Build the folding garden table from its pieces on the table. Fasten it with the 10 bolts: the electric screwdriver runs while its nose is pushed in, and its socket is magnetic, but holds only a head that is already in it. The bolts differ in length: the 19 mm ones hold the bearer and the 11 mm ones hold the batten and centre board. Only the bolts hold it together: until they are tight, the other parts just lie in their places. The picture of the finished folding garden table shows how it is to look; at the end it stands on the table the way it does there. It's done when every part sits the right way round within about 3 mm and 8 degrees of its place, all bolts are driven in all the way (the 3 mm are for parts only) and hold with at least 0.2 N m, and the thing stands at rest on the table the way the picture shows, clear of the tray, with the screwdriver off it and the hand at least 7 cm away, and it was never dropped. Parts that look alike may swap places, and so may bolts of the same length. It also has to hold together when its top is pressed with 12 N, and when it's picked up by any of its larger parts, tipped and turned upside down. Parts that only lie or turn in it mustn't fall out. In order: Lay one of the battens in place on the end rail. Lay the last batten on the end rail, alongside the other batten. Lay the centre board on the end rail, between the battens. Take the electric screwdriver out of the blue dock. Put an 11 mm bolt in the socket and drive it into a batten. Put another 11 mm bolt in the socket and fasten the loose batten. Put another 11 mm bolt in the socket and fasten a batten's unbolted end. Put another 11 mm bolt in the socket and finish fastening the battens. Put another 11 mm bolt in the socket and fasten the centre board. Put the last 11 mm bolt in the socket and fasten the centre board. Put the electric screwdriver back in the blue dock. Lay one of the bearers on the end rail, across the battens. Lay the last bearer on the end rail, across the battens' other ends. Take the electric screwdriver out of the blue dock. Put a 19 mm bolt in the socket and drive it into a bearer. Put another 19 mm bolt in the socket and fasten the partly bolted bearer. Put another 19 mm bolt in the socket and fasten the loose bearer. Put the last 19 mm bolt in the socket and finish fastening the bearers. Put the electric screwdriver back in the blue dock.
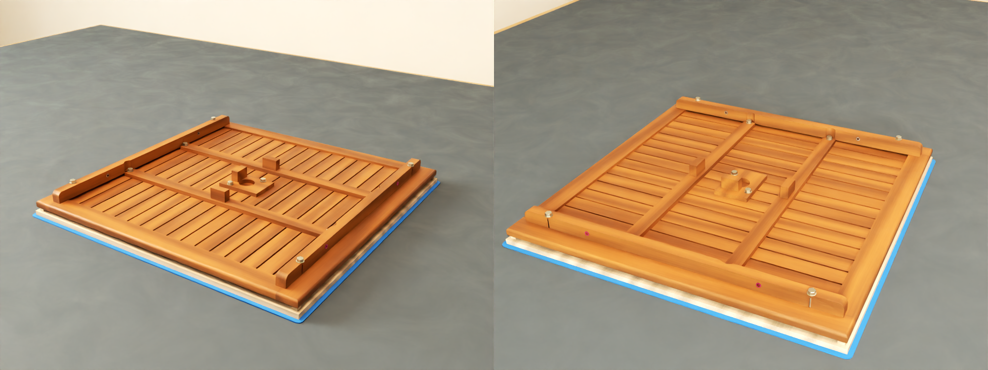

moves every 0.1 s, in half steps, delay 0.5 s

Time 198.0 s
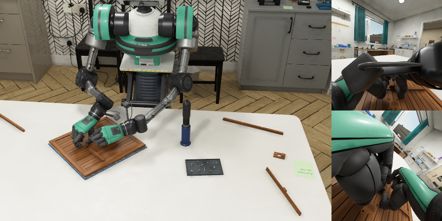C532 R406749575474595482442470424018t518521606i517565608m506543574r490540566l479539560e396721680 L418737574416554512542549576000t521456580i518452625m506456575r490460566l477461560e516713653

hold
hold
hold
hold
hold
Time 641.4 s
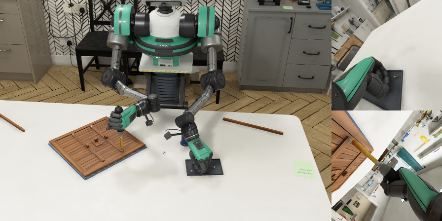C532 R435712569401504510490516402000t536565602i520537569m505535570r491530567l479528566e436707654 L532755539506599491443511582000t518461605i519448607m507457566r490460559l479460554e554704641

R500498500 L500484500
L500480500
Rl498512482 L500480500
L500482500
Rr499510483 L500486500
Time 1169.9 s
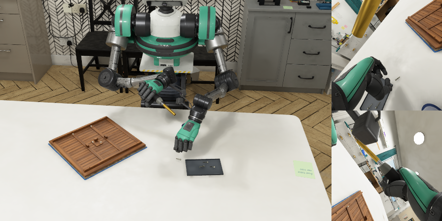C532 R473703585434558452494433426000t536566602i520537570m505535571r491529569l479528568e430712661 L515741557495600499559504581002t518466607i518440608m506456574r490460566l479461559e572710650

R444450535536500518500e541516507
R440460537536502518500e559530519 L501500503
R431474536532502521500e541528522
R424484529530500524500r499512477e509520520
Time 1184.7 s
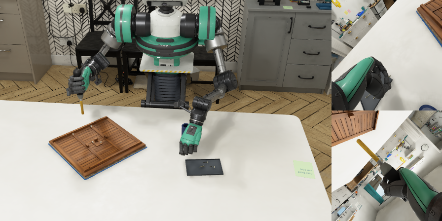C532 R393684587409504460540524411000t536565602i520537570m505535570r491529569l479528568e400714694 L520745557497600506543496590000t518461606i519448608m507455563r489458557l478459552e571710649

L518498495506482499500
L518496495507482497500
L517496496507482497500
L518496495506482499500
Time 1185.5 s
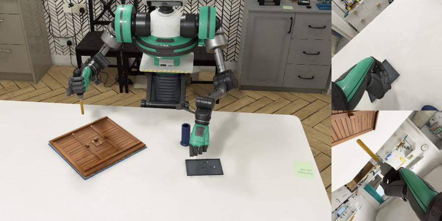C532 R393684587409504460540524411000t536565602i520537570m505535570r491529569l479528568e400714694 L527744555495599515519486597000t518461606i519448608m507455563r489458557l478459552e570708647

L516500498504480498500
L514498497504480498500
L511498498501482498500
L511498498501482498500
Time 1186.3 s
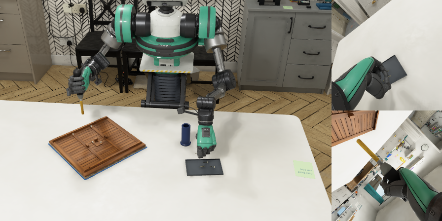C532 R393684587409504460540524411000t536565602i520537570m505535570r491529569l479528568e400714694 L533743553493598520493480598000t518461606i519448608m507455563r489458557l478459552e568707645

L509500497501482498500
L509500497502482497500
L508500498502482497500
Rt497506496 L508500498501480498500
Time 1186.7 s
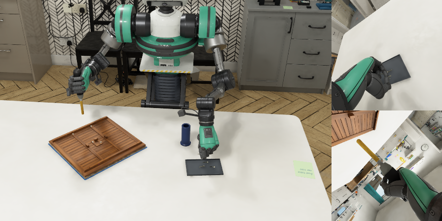C532 R393684587409504460540524411000t537565602i520537570m505535570r491529569l479528568e400714694 L535743553491597521480478595000t518461606i519448608m507455563r489458557l478459552e567706644

L510500499499480497500
Rl498512476 L508500498500482496500
L507500500500482496500
L507500500499482497500
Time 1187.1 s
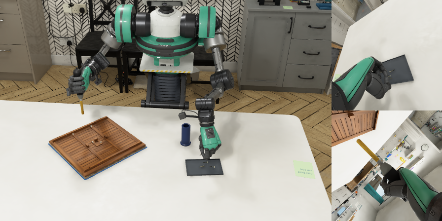C532 R393684587409504460540524411000t537565602i520537570m505535570r491529569l479528568e400714694 L537744552490597521468477592000t518461606i519448608m507455563r489458557l478459552e566705643

L509502501499480497500
L510502499500480496500
L508500498500480496500e498492492
L506498499499482497500
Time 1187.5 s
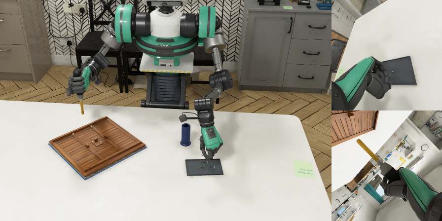C532 R393684587409504460540524411000t536565602i520537570m505535570r491529569l479528568e400714694 L539744552489597520455477586000t518461606i519448608m507455563r489458557l478459552e564705643

L507500500499482497500
L508500498499482497500
L508500498499480497500
L507500500499480497500
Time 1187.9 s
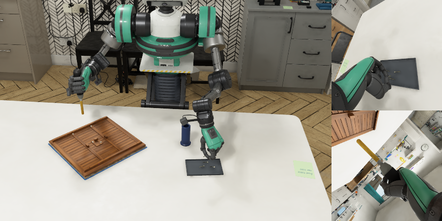C532 R393684587409504460540524411000t536565602i520537570m505535570r491529569l479528568e400714694 L540744552488598518445478580000t518461606i519448608m507455563r489458557l478459552e563704642

L506500502499482494500
L506498502499482494500
L506498502499482494500
Rl499513476 L506498502498480496500
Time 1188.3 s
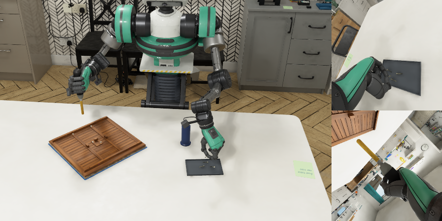C532 R393684587409504460540524411000t536565602i520537570m505535570r491529569l479528568e400714694 L542745551488598516433480571000t518461606i519448608m507455563r489458557l478459552e562703641

L504500500496482495500
Rr499512477 L504498500499482494500
L504498500499482494500
L506496499499480494500
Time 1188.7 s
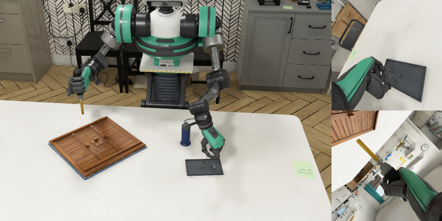C532 R393684587409504460540524411000t536565602i520537570m505535570r491529569l479528568e400714694 L543745551489598514423483562000t518461606i519448608m507455563r489458557l478459552e560702640

Rt498505497 L504500500497482493500
Rl498512476 L504498500497482493500
L504498500496482495500
L504498500496482495500
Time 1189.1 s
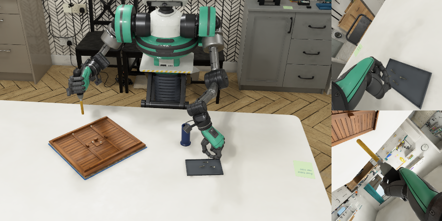C532 R393684587409504460540524411000t536565602i520537570m505535570r491529569l479528568e400714694 L544745551491599512416486552000t518461606i519448608m507455563r489458557l478459552e558702639

L503500502497482493500
L503498502495482492500
Rl498512477 L503496502495482492500
L504496500495482492500
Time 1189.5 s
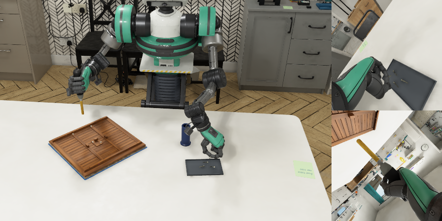C532 R393684587409504460540524411000t536565602i520537570m505535570r491529569l479528568e400714694 L545745551493599509410490542000t518461606i519448608m507455563r489458557l478459552e555700638

L504496500495484492500
L506498502495484492500
Rr498512478 L504500500496484495500
L504504500496484495500
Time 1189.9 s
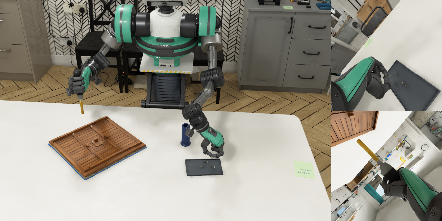C532 R393684587409504460540524411000t536565602i520537570m505535570r491529569l479528568e400714694 L546744551497600505404496529000t518461606i519448608m507455563r489458557l478459552e553698636

L502510501496486495500
L502516501498490496500
L500518500499492497500
L502520501
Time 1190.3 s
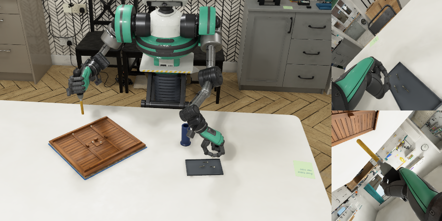C532 R393684587409504460540524411000t536565602i520537570m505535570r491529569l479528568e400714694 L547744550502600502402502517000t518461606i519448608m507455563r489458557l478459552e550696635

L502518501498498499500
L502514501
R502498501 L500508500
hold
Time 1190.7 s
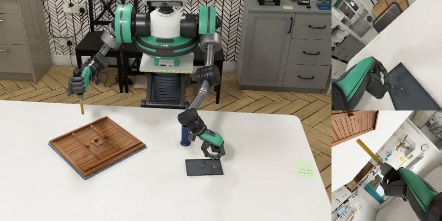C532 R393684587409504460540524411000t536565602i520537570m505535570r491529569l479528568e400714694 L548746550504600500401504509000t518461606i519448608m507455563r489458557l478459552e548694634

hold
hold
hold
L501500503
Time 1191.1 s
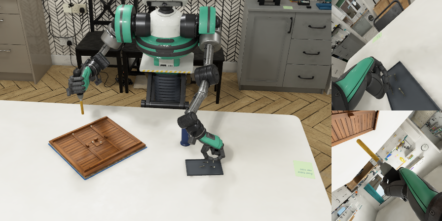C532 R393684587409504460540524412000t536565602i520537570m505535570r491529569l479528568e400714694 L548750550505600500400505507000t518461606i519448608m507455563r489458557l478459552e546693634

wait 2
L500500500
L501504498
L500508500t501497498
L502512501
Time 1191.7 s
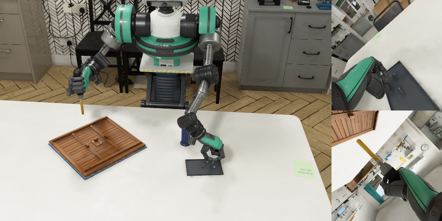C532 R393684587409504460540524411000t536565602i520537570m505535570r491529569l479528568e400714694 L548750550505600500400505507000t518461606i519448608m507455563r489458557l478459552e546693634

L502514501
L502514501
L500510500
L500508500
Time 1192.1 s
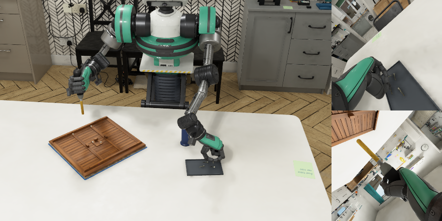C532 R393684587409504460540524411000t536565602i520537570m505535570r491529569l479528568e400714694 L548751550505600500400505507000t518461606i519448608m507455563r489458557l478459552e545693634

hold
L502502501
hold
hold
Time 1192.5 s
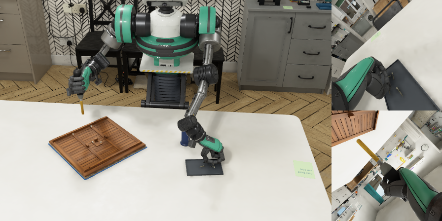C532 R393684587409504460540524411000t536565602i520537570m505535570r491529569l479528568e400714694 L548754550505600500400505507000t518461606i519449608m507455563r489458557l478459552e545692634

hold
hold
hold
hold
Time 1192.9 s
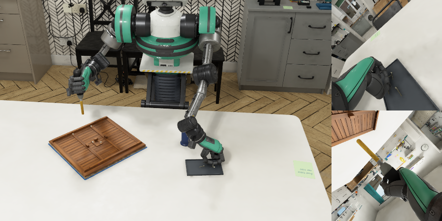C532 R393684587409504460540524411000t536565602i520537570m505535570r491529569l479528568e400714694 L548755550505600500400505507000t518461606i519449608m507455563r489458557l478459552e544692633

hold
Lt500498499i500503498
Lt500499500i500501500
Lt500501500i500499500
Rt497506497 Lt500502500i500498500
Lt500503500i500498500
Lt500505500i499493500m500500502r500501502l500501501
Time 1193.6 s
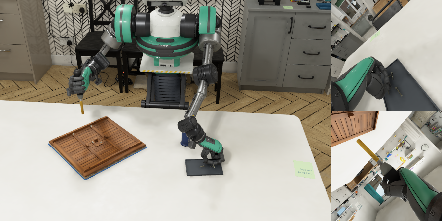C532 R393684587409504460540524411000t536565602i520537570m505535570r491529569l479528568e400714694 L548755550505600500400505507000t518461606i519449608m507455563r489458557l478459552e544692633

Lt500503500m500501505r500501504l500501504
Lm500502507l500501503
Lm500501507
Lm500500502r500500502l501502503
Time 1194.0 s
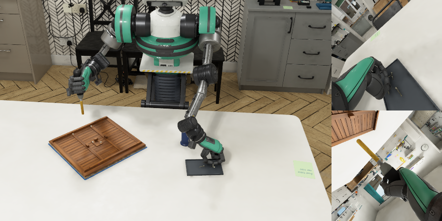C532 R393684587409504460540524411000t536565602i520537570m505535570r491529569l479528568e400714694 L548755550505600500400505507000t518462606i519448608m507455563r489458557l478459552e544692633

Lm500500502
L499494502m499500502r500500502
L499488502r500500502l500500502
L501480503m500500502
